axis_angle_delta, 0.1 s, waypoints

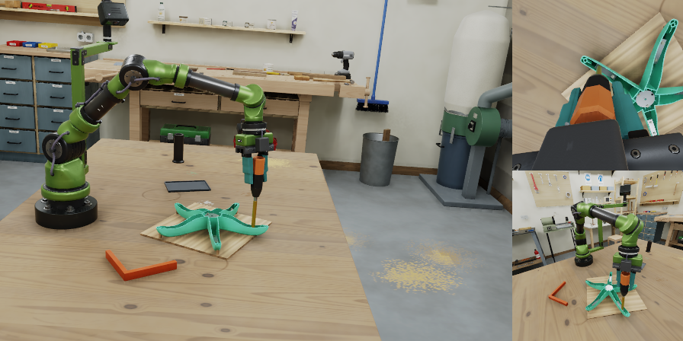R 536 -37 174, 10 -13 -99, -81 -59 0, 36. Camera 527 -1404 626, 1 95 -30, 100 2 7

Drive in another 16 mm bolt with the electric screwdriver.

position: 0.1 0.1 1.0; rotation: -0.07 -0.04 -1.00 0.7; gripper: 2.6
